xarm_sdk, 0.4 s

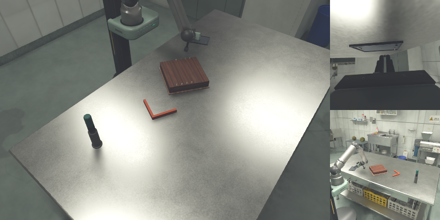R 480 141 47, -29 81 -52, -94 -35 -3, 6. Base. Camera 1252 -1091 933, -42 51 -75, 77 64 0
arm.set_servo_cartesian([480.2, 140.7, 47.1, -176.9, 58.7, -66.9])
arm.set_gripper_position(50)
base.move(0.0, 0.0, 0.0)

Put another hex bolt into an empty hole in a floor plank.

arm.set_servo_cartesian([539.0, 63.9, 82.0, -175.0, 41.2, -63.9])
arm.set_gripper_position(54)
